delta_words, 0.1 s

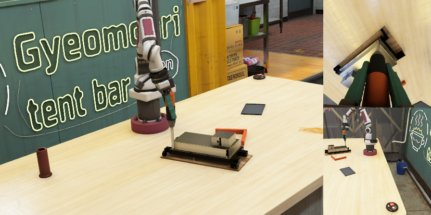R -2 571 1657, 23 97 6, -26 0 97, 34. Camera 748, -2 31 95, 100 7 0

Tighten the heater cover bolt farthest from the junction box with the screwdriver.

R down 3 tipaway 0 close 10
